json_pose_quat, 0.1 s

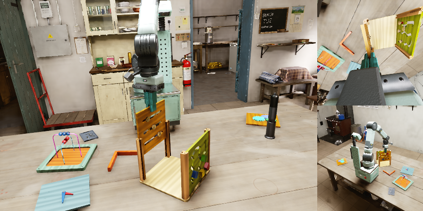R 381 -58 270, 0 0 -100, 69 72 -1, 6. Camera 1130 -139 536, -94 14 -33, 16 98 -6
{"arm": {"position": [0.381, -0.058, 0.270], "rotation": [0.001, -0.375, -0.927, 0.002], "gripper": 0.006}}

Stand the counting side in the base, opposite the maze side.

{"arm": {"position": [0.381, -0.058, 0.231], "rotation": [0.002, -0.374, -0.927, 0.003], "gripper": 0.000}}
